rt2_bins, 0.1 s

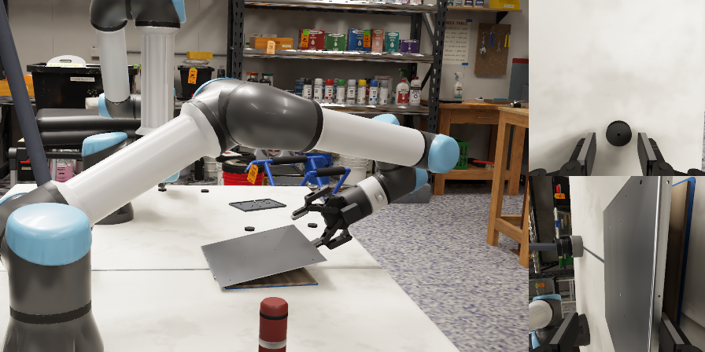R 530 13 83, -89 -8 -46, 45 4 -89, 70. L 208 763 40, 0 0 -100, 8 100 0, 40. Camera 232 -1391 485, 14 97 -19, 99 -13 4

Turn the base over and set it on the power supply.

0 128 128 125 128 128 128 46 128 128 128 128 128 128 135
